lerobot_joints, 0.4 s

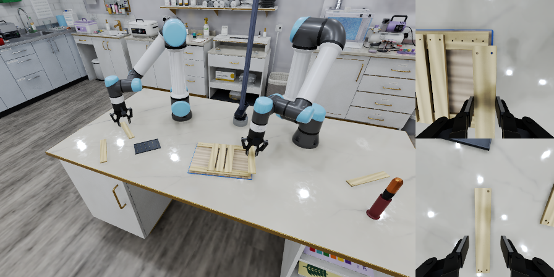R joints -59 -2 136 134 90 64, 365 -671 75, 0 0 -100, 83 -55 0, 54. L joints 18 -3 137 137 86 33, 367 161 81, 2 -8 -100, -26 96 -8, 36. Camera 1223 292 805, -73 -32 -60, -39 92 -3
{"right_j1.pos": -59.3, "right_j2.pos": -1.6, "right_j3.pos": 135.7, "right_j4.pos": 134.2, "right_j5.pos": 90.1, "right_j6.pos": 64.2, "right_grip.pos": 63, "left_j1.pos": 18.3, "left_j2.pos": -2.8, "left_j3.pos": 136.8, "left_j4.pos": 136.7, "left_j5.pos": 86.3, "left_j6.pos": 33.4, "left_grip.pos": 42}

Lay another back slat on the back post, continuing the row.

{"right_j1.pos": -59.3, "right_j2.pos": -1.6, "right_j3.pos": 135.7, "right_j4.pos": 134.1, "right_j5.pos": 90.0, "right_j6.pos": 64.1, "right_grip.pos": 63, "left_j1.pos": 26.5, "left_j2.pos": 3.5, "left_j3.pos": 133.5, "left_j4.pos": 141.0, "left_j5.pos": 85.2, "left_j6.pos": 40.3, "left_grip.pos": 38}
